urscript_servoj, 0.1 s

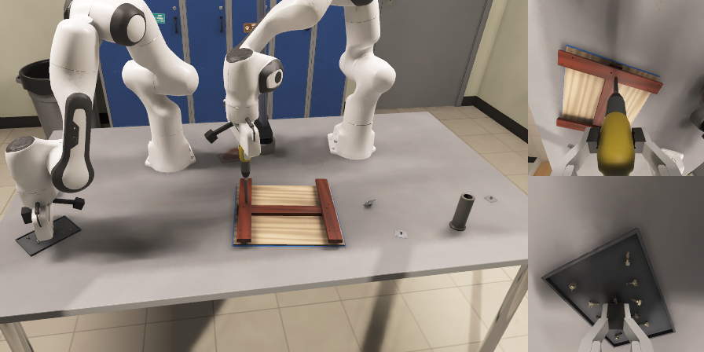R joints -20 30 -18 135 29 19 12, 420 -694 780, 0 0 -100, 97 24 1, 0. L joints 77 15 -23 116 7 52 -29, 395 -120 985, -1 4 -100, -98 -18 0, 34. Camera 1417 -241 1576, -82 14 -55, 16 99 2
servoj([-0.3567, 0.5216, -0.3093, 2.3599, 0.5064, 0.3241, 0.2042]) # right
rq_move(255) # right
servoj([1.3451, 0.2670, -0.3962, 2.0253, 0.1145, 0.9015, -0.5060]) # left
rq_move(147) # left

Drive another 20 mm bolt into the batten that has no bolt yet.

servoj([-0.3579, 0.5246, -0.3072, 2.3594, 0.5085, 0.3211, 0.2033]) # right
rq_move(254) # right
servoj([1.3470, 0.2668, -0.3973, 2.0263, 0.1090, 0.8991, -0.5013]) # left
rq_move(255) # left
